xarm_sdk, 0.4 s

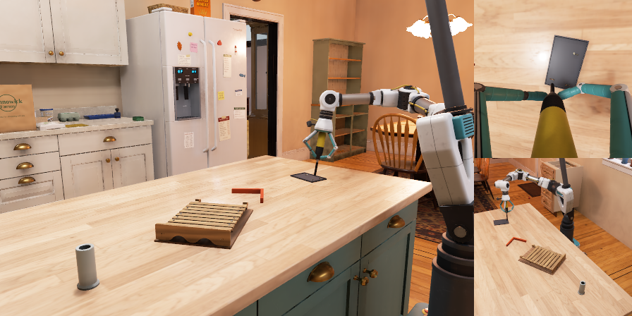R 642 -176 86, 6 17 -98, -50 -85 -18, 20, tips 0 -17 166, 15 7 166, -13 7 166. Base. Camera -230 1257 446, 68 -70 -20, -72 -69 -1
arm.set_servo_cartesian([642.1, -175.5, 86.2, -169.6, 2.1, -30.2])
arm.set_gripper_position(95)
arm.move_thumb(0.0, -16.9, 165.7)
arm.move_index(15.0, 7.2, 165.8)
arm.move_middle(-13.2, 7.0, 165.6)
base.move(0.0, 0.0, 0.0)

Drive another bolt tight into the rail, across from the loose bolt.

arm.set_servo_cartesian([634.7, -207.3, 75.4, -140.3, 3.8, -20.4])
arm.set_gripper_position(22)
arm.move_thumb(0.0, 5.7, 150.0)
arm.move_index(-11.1, -10.8, 142.8)
arm.move_middle(5.9, -4.7, 150.8)
base.move(-0.1, 0.0, 0.0)
